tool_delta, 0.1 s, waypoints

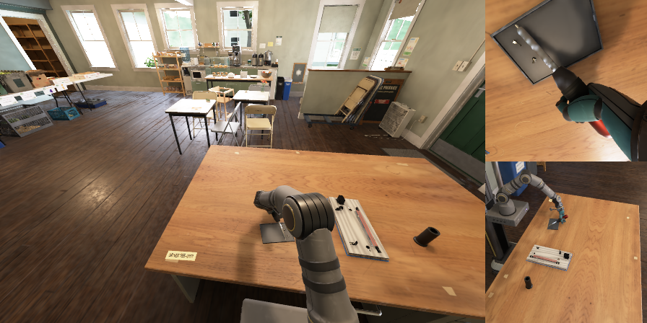R 195 679 523, 84 34 43, -44 88 16, 0, tips 31 55 85, 17 30 60, 5 29 59. Base. Camera 733, 0 59 80, 100 0 0

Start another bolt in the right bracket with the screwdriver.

R499442518515506517500t497507495i501507484m500510487 B500501500
